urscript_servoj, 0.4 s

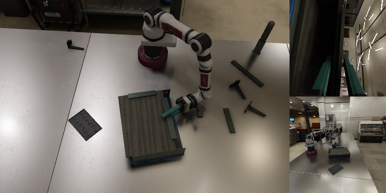R joints -44 74 93 -121 111 -139, 430 76 78, 61 -79 0, 0 0 100, 28. Camera 981 36 1108, -54 -5 -84, -8 100 0
servoj([-0.7613, 1.2905, 1.6265, -2.1035, 1.9447, -2.4308])
rq_move(166)

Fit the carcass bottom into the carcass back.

servoj([-0.7577, 1.2891, 1.6288, -2.1063, 1.9430, -2.4289])
rq_move(255)
